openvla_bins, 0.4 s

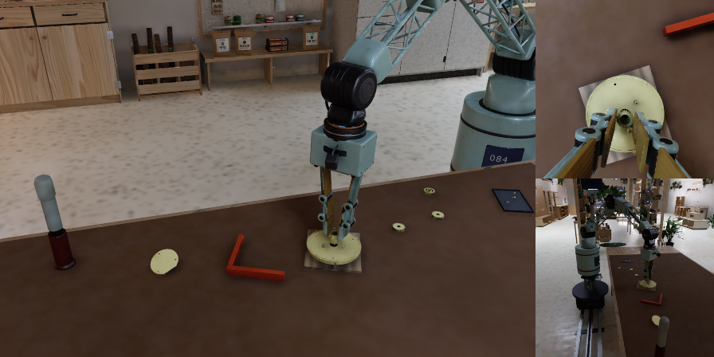R 159 113 1137, -1 88 47, -83 -27 48, 25. Base. Camera 736, 0 -87 -49

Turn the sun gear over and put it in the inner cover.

128 130 129 128 128 128 28 128 128 128
